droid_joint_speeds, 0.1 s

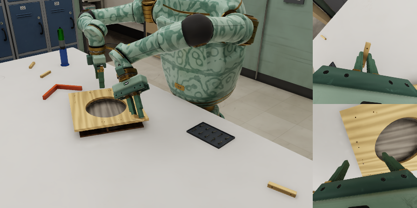R joints 88 50 -80 123 119 -114 133, 436 -198 863, 0 1 -100, 40 91 1, 98. L joints 117 15 -119 99 124 -127 -26, 533 185 892, 22 65 -73, 54 -70 -46, 12. Torso joints 229. Base. Camera 1081 906 1402, -58 -67 -46, -75 66 0

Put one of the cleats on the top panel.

[-0.13, -0.02, -0.01, -0.06, -0.13, 0.06, -0.07, 0.10, -0.24, 0.03, 0.18, -0.12, -0.16, 0.10, 0.55, 1.00, 0.035, 0.000, 0.000, 0.00]
